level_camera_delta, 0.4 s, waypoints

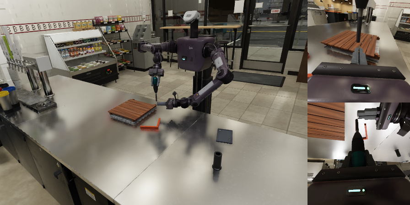R -20 490 1394, -17 82 -55, 95 0 -30, 36. L 1 660 1406, -95 12 29, 29 0 96, 2. Base. Camera 751, -2 42 91, 100 6 0

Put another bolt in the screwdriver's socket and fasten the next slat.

R507502498500500500490 L500500501500500500499 B500500500
